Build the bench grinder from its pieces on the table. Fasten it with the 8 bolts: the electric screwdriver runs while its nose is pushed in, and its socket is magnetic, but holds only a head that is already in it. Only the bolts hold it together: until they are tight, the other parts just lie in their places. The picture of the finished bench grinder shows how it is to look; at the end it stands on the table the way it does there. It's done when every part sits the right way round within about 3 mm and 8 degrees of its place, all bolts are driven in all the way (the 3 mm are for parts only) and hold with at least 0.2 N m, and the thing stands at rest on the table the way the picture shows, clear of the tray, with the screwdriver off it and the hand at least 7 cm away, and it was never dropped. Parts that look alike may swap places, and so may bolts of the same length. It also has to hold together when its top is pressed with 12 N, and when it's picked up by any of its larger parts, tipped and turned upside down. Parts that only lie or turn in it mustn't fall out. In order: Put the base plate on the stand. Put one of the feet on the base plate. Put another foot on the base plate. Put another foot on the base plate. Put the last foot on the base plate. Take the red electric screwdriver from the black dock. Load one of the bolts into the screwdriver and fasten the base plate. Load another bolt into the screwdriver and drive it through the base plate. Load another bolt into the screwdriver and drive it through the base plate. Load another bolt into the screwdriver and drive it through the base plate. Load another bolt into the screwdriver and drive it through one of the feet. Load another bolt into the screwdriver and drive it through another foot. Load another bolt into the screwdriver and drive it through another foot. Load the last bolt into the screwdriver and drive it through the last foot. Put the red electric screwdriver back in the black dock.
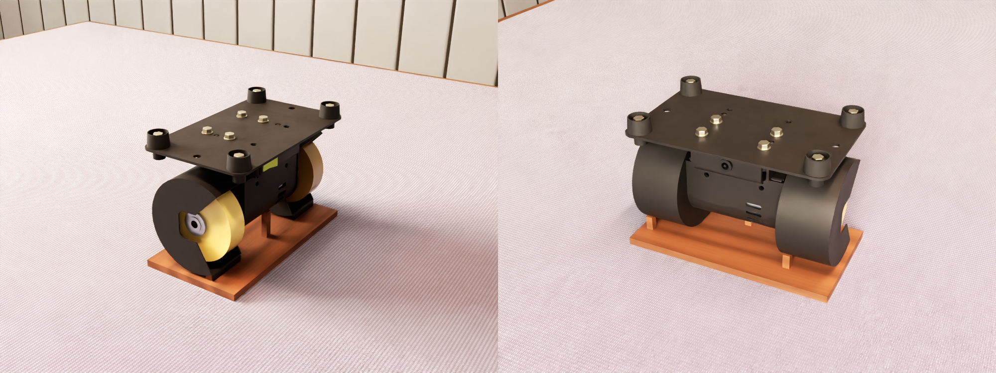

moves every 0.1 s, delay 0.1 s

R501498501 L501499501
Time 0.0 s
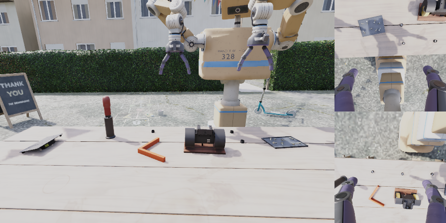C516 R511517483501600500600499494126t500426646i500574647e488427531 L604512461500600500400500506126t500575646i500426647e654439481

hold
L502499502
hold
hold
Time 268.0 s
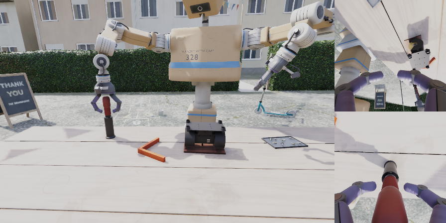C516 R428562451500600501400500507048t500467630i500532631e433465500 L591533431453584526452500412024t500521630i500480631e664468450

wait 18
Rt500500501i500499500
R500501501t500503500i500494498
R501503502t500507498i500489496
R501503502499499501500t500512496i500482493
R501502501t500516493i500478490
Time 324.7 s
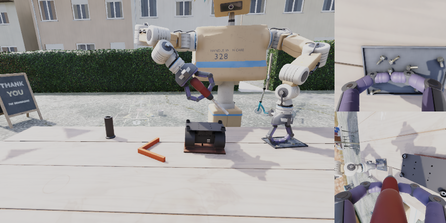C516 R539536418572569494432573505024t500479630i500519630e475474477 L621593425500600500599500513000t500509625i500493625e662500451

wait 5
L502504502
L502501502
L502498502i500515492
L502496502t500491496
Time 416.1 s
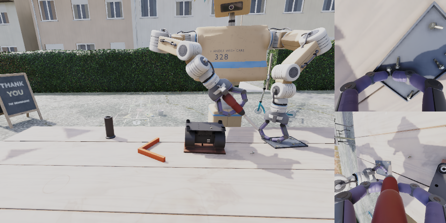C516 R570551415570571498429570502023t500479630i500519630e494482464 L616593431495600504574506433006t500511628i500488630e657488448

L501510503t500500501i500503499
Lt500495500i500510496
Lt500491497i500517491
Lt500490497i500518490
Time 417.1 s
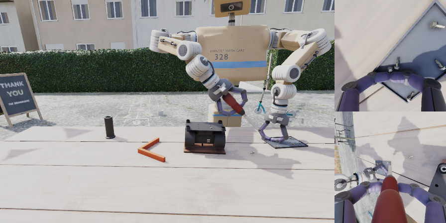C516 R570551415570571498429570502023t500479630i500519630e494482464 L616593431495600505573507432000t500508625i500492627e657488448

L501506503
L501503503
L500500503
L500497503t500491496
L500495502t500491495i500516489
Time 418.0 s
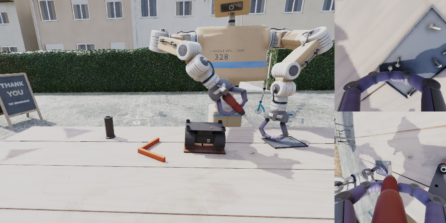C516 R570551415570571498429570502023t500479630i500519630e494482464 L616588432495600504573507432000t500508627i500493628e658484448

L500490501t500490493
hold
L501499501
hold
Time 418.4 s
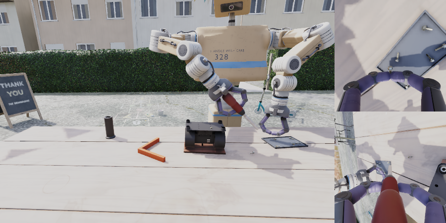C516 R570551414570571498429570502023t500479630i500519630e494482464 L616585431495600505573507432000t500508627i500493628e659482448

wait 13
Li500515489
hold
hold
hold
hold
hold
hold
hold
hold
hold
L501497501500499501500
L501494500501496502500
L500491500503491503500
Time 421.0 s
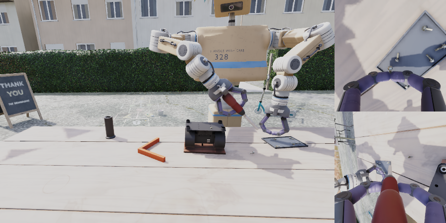C516 R570551415570571498429570502023t500479630i500519630e494482464 L616584431494600505575508434000t500508627i500493628e660482448

R500498502501501500500 L499490499505485505500
L498490497507479508500i500515490
L497491495508476510500
L496492493509473511500
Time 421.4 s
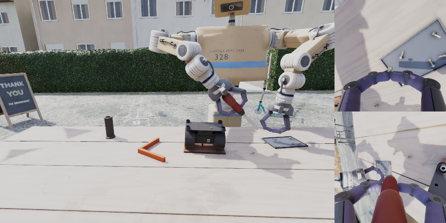C516 R570551415570571498429570503023t500479630i500519630e493482464 L614580429481597511589522460000t500508627i500493628e667484448

R502498501500500501500 L495494493509472511500
R502499501 L495496493508472511500e519512504
R501500502 L494497494509472511500
R501500502500501500500 L494497494509473511500
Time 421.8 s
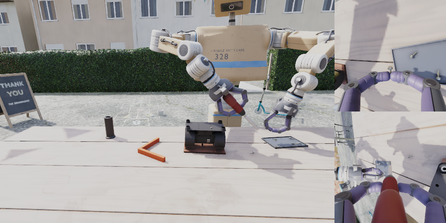C516 R570551415570571498429570503023t500479630i500519630e494481464 L611579426461591512592539505000t500508627i500493628e677489449

R501500502 L494498493508472511500
R502499502 L493498492508472511500t500490492
R502500502501500500500 L492498492509472512500
R502500501 L492498492508472512500
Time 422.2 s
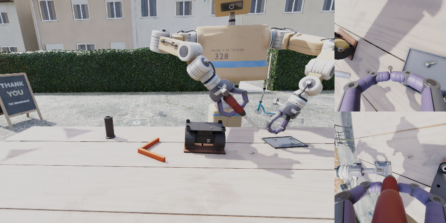C516 R571552415570571498429570505023t500479630i500519630e495482464 L607578422443582503573549547000t500508627i500493628e685498453

R502501501 L492499493508472511500
R502501502 L491499494508472511500
R502500502 L491499495508472511500e511520512
R502500502 L492499494508472511500
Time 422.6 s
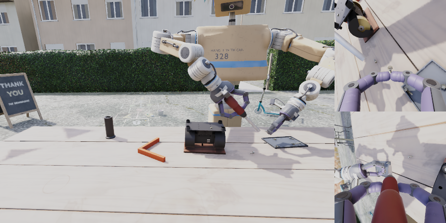C516 R572553415570571499429570505023t500479630i500519630e495483464 L603578418433573486538550578000t500508627i500493628e692507459

R502500502 L492499494508473511500
R501500502500501500500 L491499494509472511500
R501500501 L491499495508473511500
R501500500 L492499495506477510500
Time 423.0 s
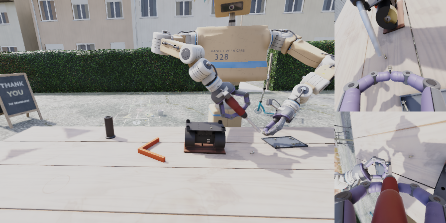C516 R573554415570571498429570506023t500479630i500519630e496484463 L599578414431565467494540591000t500508627i500493628e693516465

L494500496505481508500
R501499501 L496500498504487505500
L498499499502493503500
R501499501 L499499500500496501500
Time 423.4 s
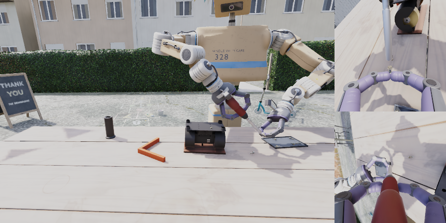C516 R573554414570571498429570506023t500479630i500519630e496484463 L598578412434562457472533590000t500508627i500493628e692521468

L500498501e498498498
hold
hold
Rt500514493
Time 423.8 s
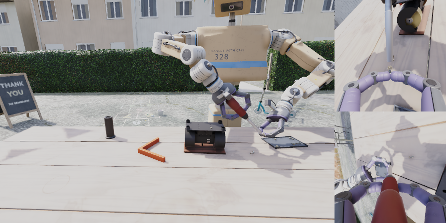C516 R573555414570571498429570506023t500479630i500519630e497484463 L598578412435562456471533590000t500508627i500493628e692520468

hold
hold
Li500515491
hold
hold
hold
hold
hold
hold
hold
hold
hold
hold
hold
hold
Lt500489491i500514491
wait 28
Li500514492
hold
hold
hold
hold
Lt500489490
hold
hold
hold
hold
R501498502500499500500
R504498503498498500500
R506498503497498500500
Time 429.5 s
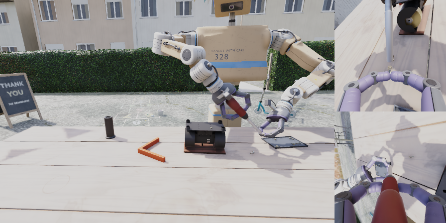C516 R574555414570571499429570505023t500479630i500519630e497484463 L598578412435562456471533590000t500508627i500493629e692520468

R504498502
R502499502
hold
R501499501499498501500
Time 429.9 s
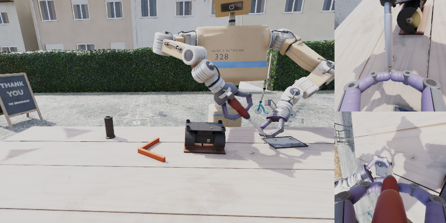C516 R575555415570571498429570502023t500479630i500519630e497485463 L598578412435562456471533590000t500508627i500493629e692520468

R501498501496495501500
R501498502495496500500
R500499502500501500500
R499499502506506500500
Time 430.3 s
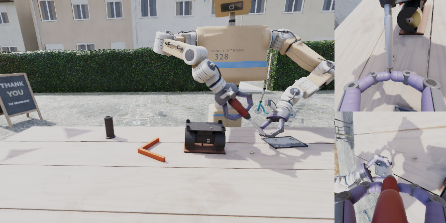C516 R576555415570572498428570496023t500479630i500519630e498484463 L598578412435562456471533590000t500508627i500493629e692520468

R500499502508508500500
R500499502506506500500
R500499502502502500500
R500499502498498500500
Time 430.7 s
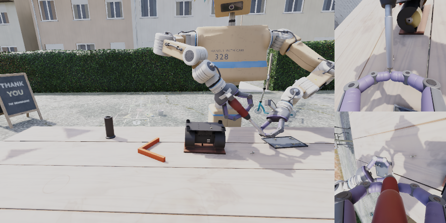C516 R576555415570572498429570509023t500479630i500519630e498485463 L598578412435562456471533590000t500508627i500493629e692520468

R500498502496496500500
R500497501496496500500
hold
R499497501
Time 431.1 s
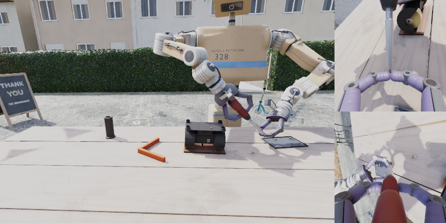C516 R576556415570571498429570502023t500479630i500519630e498485463 L598578412435562456471533590000t500508627i500493629e692520468

hold
hold
hold
hold
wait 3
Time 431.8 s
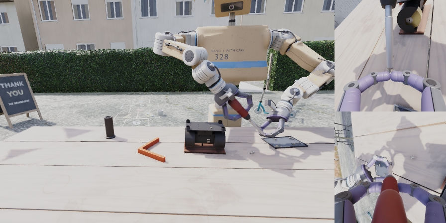C516 R576555415570571498429570502023t500479630i500519630e498485463 L598578412435562456471533590000t500508627i500493629e692520468

hold
hold
hold
hold
hold
hold
Li500513493
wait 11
Lt500489491
L500499501t500495495i500506497
Lt500501500i500501500
Lt500502500i500498500
Lt500500499i500499500
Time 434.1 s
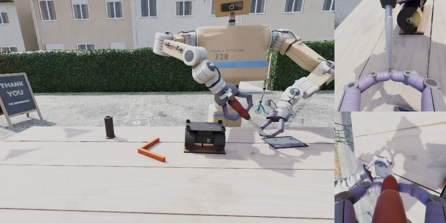C516 R576555415570571498429570502023t500479630i500519630e498485463 L598578412435562456471533590000t500509628i500494629e692520468

Lt500502500i500498500
Lt500502501i500498501
R497496501 Lt500503502i500496501
R494493501 Lt500503502
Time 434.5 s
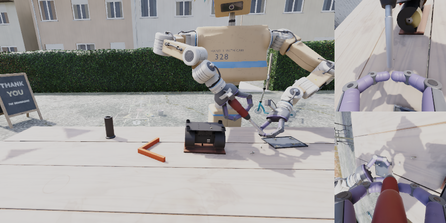C516 R576555415570571498429570502023t500479630i500519630e498485463 L598578412435562456471533590002t500510628i500491629e692520468

R490487501500500501500 Li500497501
R485480502500500503500
R481474503500500507500
R480469504500500510500 L500499501500501500500
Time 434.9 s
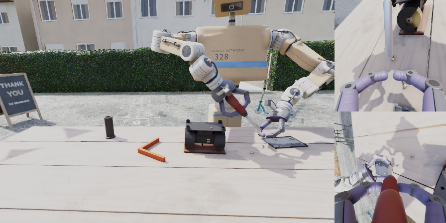C516 R570550415568574498426568502023t500479630i500519630e494478464 L598578412435562456471533590008t500513629i500488630e692520468

R482466503501501513500 L502498502498503497500
R485464502501501517500 L505498503495507493500
R486463501501500519500 L509497503491512488500
R485463501501501518500 L513496504487518483500
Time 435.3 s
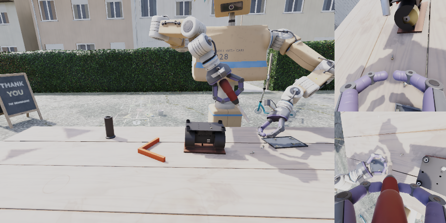C516 R562536416551586498414551504023t500479630i500519630e498462464 L599578412436564458481540590008t500513629i500488630e693518466

R482465501501501518500 L515495504484523480500
R479470503501501519500 L516496505484526478500
R477480504501501519500 L517496506484527477500
R475492505501501518500 L517496506484528477500e499474486
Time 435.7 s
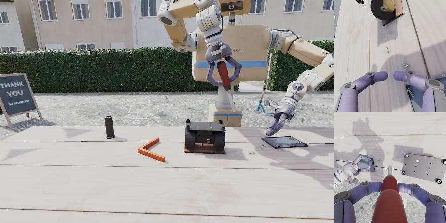C516 R553523416526596499404526506023t500479630i500519630e509447466 L606577414443573463526560576008t500513629i500488630e696509462

R477505504501500517500 L516497505485530477500
R482517503500500515500 L515497504487531478500
R489521502500500511500 L515497505488532478500
R495519502500500506500 L516497505488532479500
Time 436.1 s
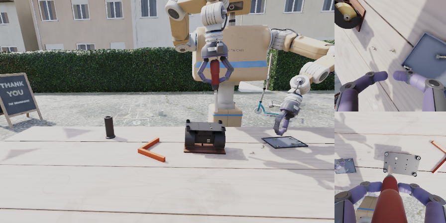C516 R544527417504600500400504507023t500479630i500519630e516447465 L613577416453582469573557538008t500513629i500488630e695499457

R498514502 L516498505489533480500
R499508502 L516498505490533480500
R499503502 L516498505491533482500e491479491
L516498505492535482500
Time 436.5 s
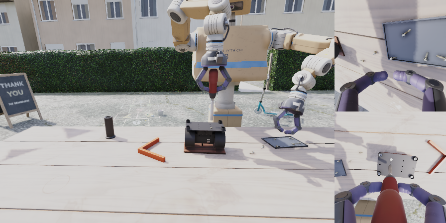C516 R543533417500600501400500507023t500479630i500519630e516450463 L621577418464590475593534487008t500513629i500488630e693490454

L515498505494536482500
L514499505495535483500
L514500505495537484500
Ri500478486 L515501505496537484500
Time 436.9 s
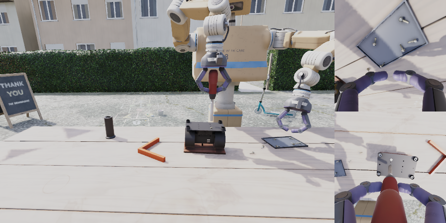C516 R543533417500600501400500507023t500479630i500519630e516450463 L628577420476595482577507437008t500513629i500488630e689483452

L515502505497536485500
L516504506499537486500e484488495
L515506506500537487500
L512507504500536488500
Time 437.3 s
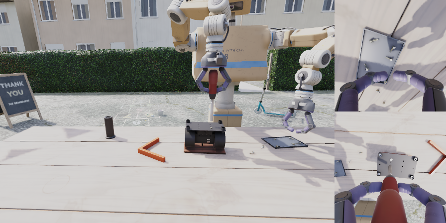C516 R543533417500600500400500507023t500479630i500519630e516449463 L636579422488599488532492405008t500513629i500488630e683478450

L509510504501532489500e484506495
R500498502 L506511503501525492500
L504510502501516495500
L501506501500508497500
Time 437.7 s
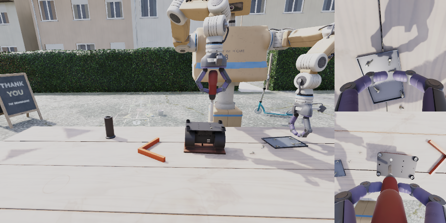C516 R543533417501600500400501507023t500479630i500519630e516450464 L640584423498600492487492401008t500513629i500488630e678480449

L500505502
hold
hold
hold
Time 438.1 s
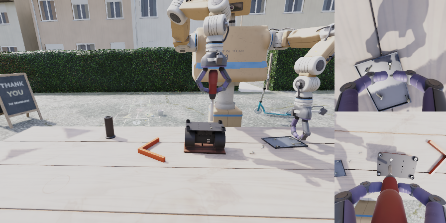C516 R543533417500600501400500507023t500479630i500519630e516450464 L640586423499600492483492402008t500513629i500488630e677481448

hold
hold
hold
hold
hold
hold
hold
hold
hold
hold
Rt500514492
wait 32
R499498502500501501500
R499500501502501501500
R499501500503500501500
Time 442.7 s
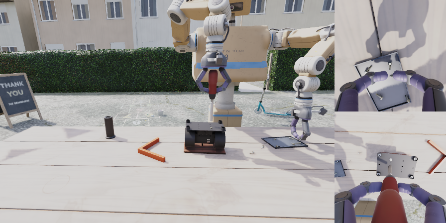C516 R543534417500600502400499507023t500479630i500519630e517450463 L640586423499600492483492402008t500513629i500488630e677481448

R499501500
R499501501
R500501502500500500500
R500500503
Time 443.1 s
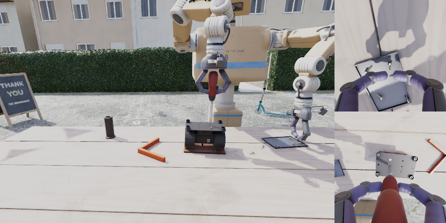C516 R543535416499600504400499507023t500479630i500519630e519452463 L640586423499600492483492402008t500513629i500488630e677481448

R500500502
R499500502
hold
hold
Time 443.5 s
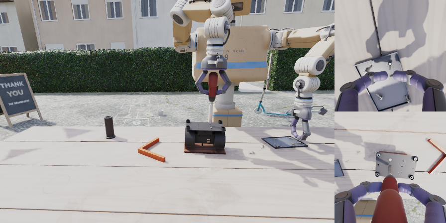C516 R543536416499600504400499507023t500479630i500519630e519452462 L640586423499600492483492402008t500513629i500488630e677481448

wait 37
R500499502
R500502502
R500504502
R499503502
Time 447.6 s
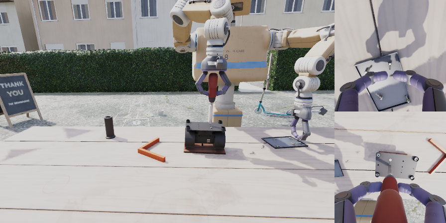C516 R543537416499600504400499507023t500479630i500519630e519453462 L640586423499600492483492402008t500513629i500488630e677481448

R499501502
hold
R500499502
hold
hold
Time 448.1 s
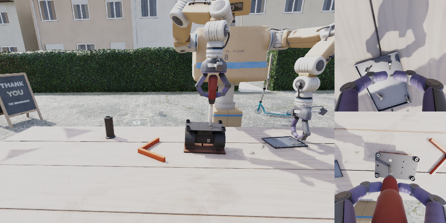C516 R543538416499600504400499507023t500479630i500519630e519453462 L640586423499600492483492402008t500513629i500488630e677481448

hold
hold
hold
hold
hold
hold
hold
hold
hold
hold
hold
hold
hold
hold
hold
Ri500478487
hold
hold
hold
hold
hold
hold
hold
hold
hold
hold
hold
hold
hold
hold
hold
hold
hold
hold
hold
hold
hold
hold
hold
hold
hold
hold
hold
hold
hold
hold
hold
hold
hold
hold
hold
hold
hold
hold
hold
hold
hold
hold
hold
hold
hold
hold
hold
hold
hold
hold
hold
hold
hold
hold
hold
hold
hold
hold
hold
hold
hold
hold
hold
hold
hold
hold
hold
hold
hold
hold
hold
hold
hold
hold
hold
hold
hold
hold
hold
hold
hold
hold
hold
hold
hold
hold
hold
hold
hold
hold
hold
hold
hold
hold
hold
hold
hold
hold
hold
hold
hold
hold
hold
hold
hold
hold
hold
hold
Rt500514491
hold
hold
Rt500514492
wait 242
Ri500478486
hold
hold
hold
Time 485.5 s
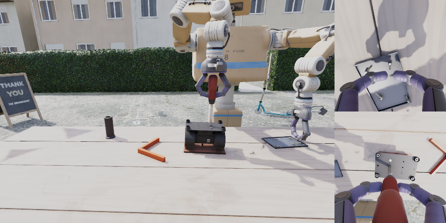C516 R543538416499600504400499507023t500479630i500519630e519453462 L640586423499600492483492402008t500513629i500488630e677481448

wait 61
R500497502 L499499501
R499492502 L499503501500501500500
R498486502 L500506502e498511501
R496479502500500498500 L500507502500501500500
R492475502500500495500 L500507501e498511501
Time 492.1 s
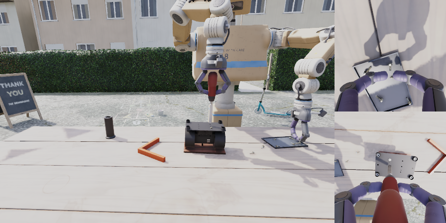C516 R542533416500600503400500507023t500479630i500519630e518449463 L640589423499600493482493402008t500513629i500488630e677484449

R484476503500500491500 L500506501
R477479503499500487500 L499504501500500500500
R472486503499500485500 L499505501
R469494504500500483500 L499505501
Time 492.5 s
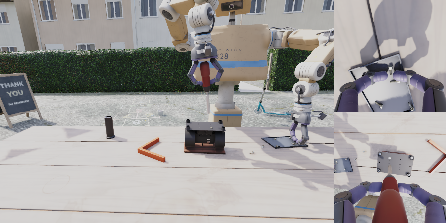C516 R534525417518598502402518507023t500479630i500519630e502447468 L640592423499600493482493402008t500513629i500488630e676487449

R469499505500500483500 L500505500
R469503505499500483500 L501506500
R468507504499500482500 L501508500t500501501i500498503
R468510502499501482500 L501510501t500500501i500498502
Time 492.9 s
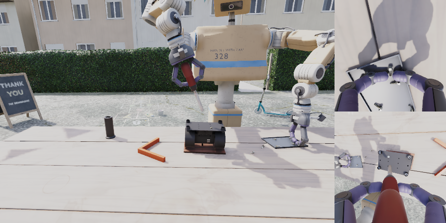C516 R520526419543590501410543506023t500480630i500519630e484453474 L639593422499600493482493402006t500512628i500489627e676488449

R471512501499501483500 L501510501t500495499i500505499
R477512500499500484500 Lt500491497i500513495
R482513501500500485500 Lt500489495i500517492
R488512503500500488500
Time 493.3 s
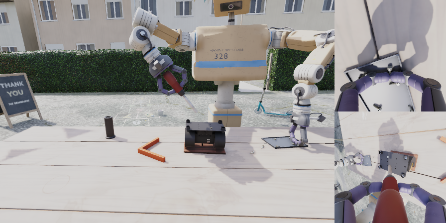C516 R510532419564577499424564506023t500480630i500519630e478463476 L639593422499600493481493402000t500507626i500492626e675488449

R494508503499500493500 Lt500491496i500516492
R498504502499500496500
hold
R502499502 L502508502
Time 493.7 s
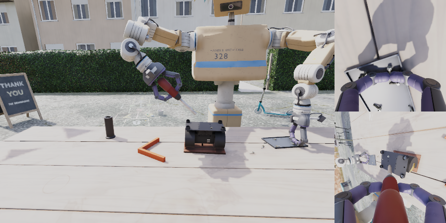C516 R508535419570571499429570505023t500480630i500519630e476467476 L639593422499600493481493402000t500507626i500492626e675488449

L501506502
L501503502
R501497501 L501500502t500491495
L501497502
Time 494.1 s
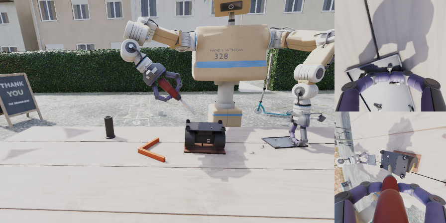C516 R508536419570571499429570505023t500480630i500519630e476467477 L639593422499600494481494402000t500507627i500492627e675488449

L502495501
L502491501i500516489
L501482501
L501477501
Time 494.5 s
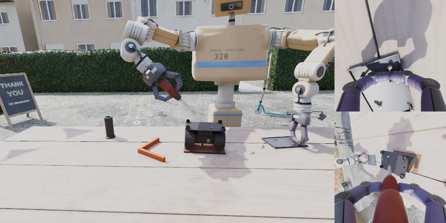C516 R508535419570571499429570505023t500480630i500519630e476467477 L639589422499600493481493402000t500507627i500493628e677485449

L501486501
hold
hold
hold
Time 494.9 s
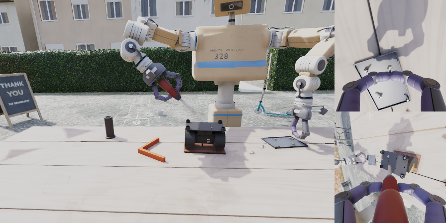C516 R508535419570571499429570505023t500480630i500519630e476467477 L639586422499600493482493402000t500507627i500493628e678483449

hold
hold
hold
hold
hold
hold
hold
Li500516488
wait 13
Lt500491495
R502498502 L501498502
R505499502 L500496502500498501500
R508499502 L500494502500495502500i500516487
R511498502 L498491501500489503500
R514498501 L496489500500481506500
